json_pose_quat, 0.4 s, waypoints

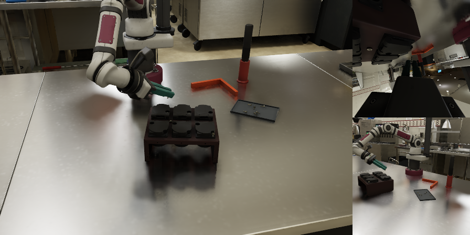R 385 32 124, -46 73 -51, -89 -36 29, 6. Camera 1201 -133 531, -84 19 -51, 22 98 1
{"arm": {"position": [0.385, 0.032, 0.124], "rotation": [0.163, -0.677, 0.544, 0.468], "gripper": 0.006}}

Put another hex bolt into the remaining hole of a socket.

{"arm": {"position": [0.394, -0.009, 0.121], "rotation": [0.324, -0.657, 0.497, 0.466], "gripper": 0.004}}
